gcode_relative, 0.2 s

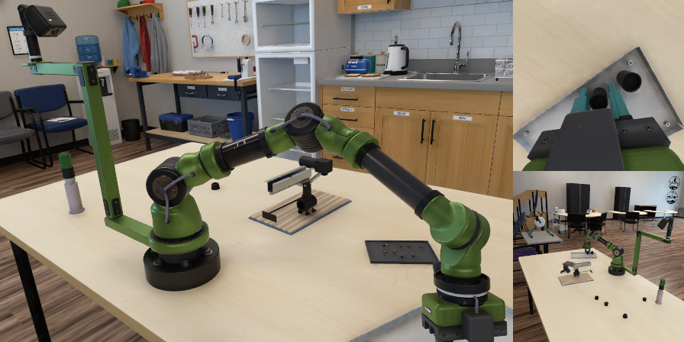R 26 -585 780, -19 -18 -97, -69 72 0, 37. Camera -481 -666 1258, 71 63 -32, 65 -76 -6

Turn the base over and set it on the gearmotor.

G91 G1 X0.4 Y-0.9 Z-0.3 A0.0 B0.0 C0.0 S0.0
